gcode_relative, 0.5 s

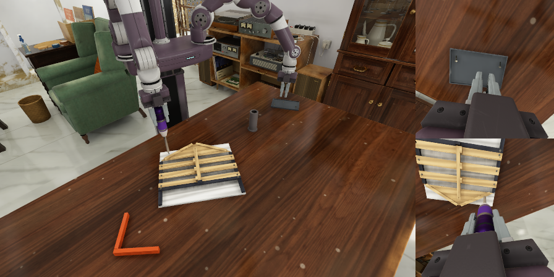R 451 -193 973, 3 1 -100, -2 -100 -1, 35. L 344 526 822, 12 -15 -98, -77 -64 0, 14. Base. Camera 1147 -330 1423, -71 33 -63, 46 89 -5

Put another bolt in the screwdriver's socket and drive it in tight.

T1 G91 G1 X0.1 Y0.0 Z0.1 A0.0 B0.0 C0.0 S0.0
T2 G91 G1 X-0.1 Y5.6 Z-16.4 A0.4 B0.4 C-1.5 S13.8
